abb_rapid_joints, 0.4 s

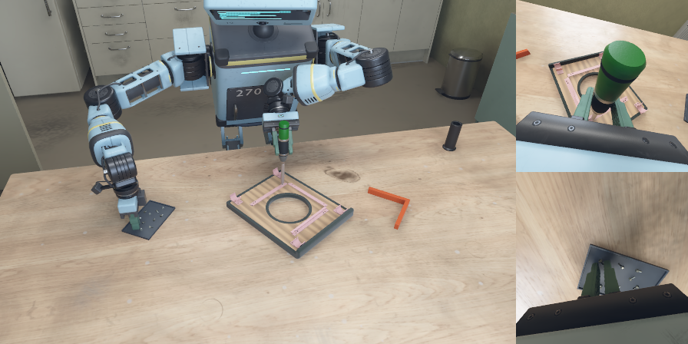R joints 103 64 -80 83 83 -82 -71, 538 -470 17, 0 0 -100, -100 1 0, 9. L joints 134 10 -107 131 -139 97 -61, 458 -1 163, 82 -7 -57, -9 -100 0, 31. Torso joints 346. Base. Camera 1480 -264 876, -79 14 -60, 18 98 -1
T_ROB_R: MoveAbsJ [103.3,64.1,-80.4,82.9,82.9,-82.4,-70.9], vmax, fine, tool0;
T_ROB_R: g_MoveTo 9.2;
T_ROB_L: MoveAbsJ [134.3,10.1,-106.9,130.8,-139.0,97.0,-60.8], vmax, fine, tool0;
T_ROB_L: g_MoveTo 31.0;
Set_torso [345.6];
Set_base [0.0,0.0,0.0];

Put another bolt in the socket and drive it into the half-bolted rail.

T_ROB_R: MoveAbsJ [103.1,64.1,-80.4,83.1,82.9,-82.3,-70.7], vmax, fine, tool0;
T_ROB_R: g_MoveTo 0.2;
T_ROB_L: MoveAbsJ [134.1,10.2,-107.1,130.8,-139.2,97.0,-60.7], vmax, fine, tool0;
T_ROB_L: g_MoveTo 0.0;
Set_base [0.0,0.3,0.0];
